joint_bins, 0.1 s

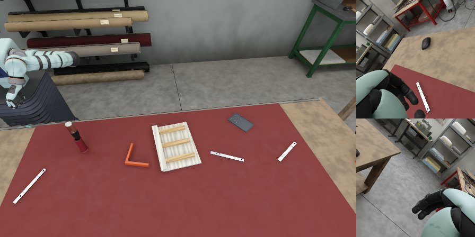R joints 78 79 -41 69 110 -82 33, 642 -443 298, 6 11 -99, 100 0 6, 58, tips 12 4 104, 18 75 105, 3 74 105. L joints 36 93 3 116 120 -90 46, 470 339 292, 0 0 -100, -94 34 0, 4, tips 14 -27 91, 15 -52 92, 5 -36 63. Torso joints 181. Base. Camera 1239 1033 981, -66 8 -75, 11 99 1

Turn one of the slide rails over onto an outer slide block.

128 128 128 128 128 128 128 184 128 128 128 128 128 128 128 128 128 132 127 121 128 120 131 136 50 128 128 128 128 128 128 128 128 128 128 128 128 128
